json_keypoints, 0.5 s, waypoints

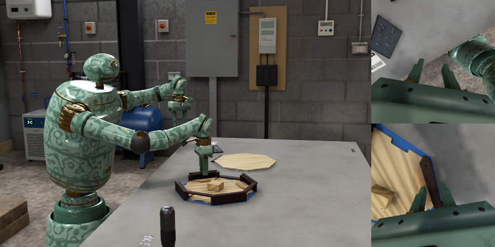R 637 -69 801, 1 1 -100, -49 87 1, 33. L 441 299 932, 0 -1 -100, -71 -71 0, 44. Base. Camera 999 -1880 1373, -23 95 -19, 97 23 -2
{"right": {"points": [636.4, -70.0, 921.0, 650.3, -92.0, 800.8, 624.0, -45.6, 801.1]}, "left": {"points": [440.6, 300.2, 1052.4, 418.4, 276.6, 932.5, 463.4, 321.5, 932.2]}, "base": [0.0, 0.0, 0.000]}

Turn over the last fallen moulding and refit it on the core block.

{"right": {"points": [636.7, -70.9, 935.8, 650.6, -92.4, 815.6, 624.2, -46.1, 816.1]}, "left": {"points": [440.3, 300.2, 1052.6, 418.3, 276.6, 932.7, 463.3, 321.4, 932.4]}}
